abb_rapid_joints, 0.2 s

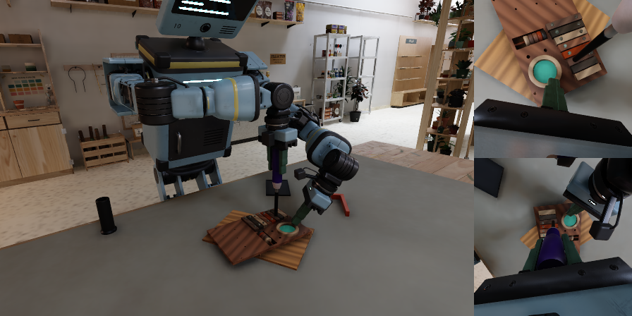R joints 105 5 -89 83 -95 89 -15, 470 50 196, 0 2 -100, 100 5 0, 34. L joints 78 12 -63 50 86 -89 -101, 533 72 44, -34 -41 -84, -76 64 -1, 0. Torso joints 456. Base. Camera 1022 -445 472, -80 51 -31, 55 83 -3
T_ROB_R: MoveAbsJ [105.3,4.7,-88.7,82.9,-94.8,88.9,-14.8], vmax, fine, tool0;
T_ROB_R: g_MoveTo 34.2;
T_ROB_L: MoveAbsJ [78.4,12.4,-62.5,49.8,86.2,-88.6,-100.7], vmax, fine, tool0;
T_ROB_L: g_MoveTo 0.0;
Set_torso [456.4];
Set_base [0.0,0.0,0.0];

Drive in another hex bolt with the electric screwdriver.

T_ROB_R: MoveAbsJ [105.4,4.6,-88.6,82.8,-94.8,89.0,-14.9], vmax, fine, tool0;
T_ROB_R: g_MoveTo 20.2;
T_ROB_L: MoveAbsJ [78.1,12.1,-63.0,48.9,85.7,-88.3,-100.9], vmax, fine, tool0;
T_ROB_L: g_MoveTo 0.2;
Set_base [-0.1,-0.1,0.0];
